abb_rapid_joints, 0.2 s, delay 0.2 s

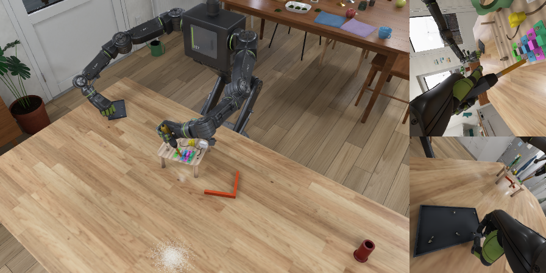R joints 81 29 -114 29 -33 83 66, 562 -291 774, 0 0 -100, -23 97 0, 1, tips 18 35 106, 18 59 108, 7 44 74, -10 40 66, -22 39 59. L joints 78 27 -38 30 105 -85 -147, 697 230 991, 73 -43 -54, 53 85 4, 0, tips 65 -96 79, 21 -31 74, 5 -28 62, -11 -28 56, -27 -35 65. Torso joints 359. Base. Camera 1253 895 1890, -55 -43 -71, -60 80 -2
T_ROB_R: MoveAbsJ [81.1,29.1,-113.6,28.6,-32.9,83.2,65.6], vmax, fine, tool0;
T_ROB_R: g_MoveTo 1.5;
T_ROB_R: Set_thumb [17.5,34.9,106.4];
T_ROB_R: Set_index [18.5,59.1,107.7];
T_ROB_R: Set_middle [6.6,43.6,73.9];
T_ROB_R: Set_ring [-9.7,40.3,66.0];
T_ROB_R: Set_little [-21.6,39.3,59.1];
T_ROB_L: MoveAbsJ [78.2,26.5,-38.5,29.7,105.4,-85.4,-146.5], vmax, fine, tool0;
T_ROB_L: g_MoveTo 0.0;
T_ROB_L: Set_thumb [65.1,-95.9,78.7];
T_ROB_L: Set_index [21.2,-31.4,74.4];
T_ROB_L: Set_middle [5.3,-28.3,61.5];
T_ROB_L: Set_ring [-10.7,-27.7,56.0];
T_ROB_L: Set_little [-27.3,-35.1,65.4];
Set_torso [358.6];
Set_base [0.0,0.0,0.0];

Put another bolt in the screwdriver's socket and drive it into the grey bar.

T_ROB_R: MoveAbsJ [81.1,29.2,-113.6,28.7,-32.9,83.1,65.6], vmax, fine, tool0;
T_ROB_R: g_MoveTo 1.4;
T_ROB_R: Set_index [18.1,58.5,107.1];
T_ROB_R: Set_middle [6.6,43.7,74.0];
T_ROB_R: Set_ring [-9.8,40.4,66.2];
T_ROB_R: Set_little [-21.3,39.4,58.7];
T_ROB_L: MoveAbsJ [77.4,26.9,-38.6,30.8,105.2,-85.4,-145.8], vmax, fine, tool0;
T_ROB_L: Set_thumb [63.5,-96.0,79.5];
T_ROB_L: Set_index [20.8,-32.1,71.1];
T_ROB_L: Set_middle [5.2,-29.6,59.6];
T_ROB_L: Set_ring [-10.9,-28.8,52.9];
T_ROB_L: Set_little [-27.3,-35.5,63.0];
Set_base [-0.1,0.0,0.0];
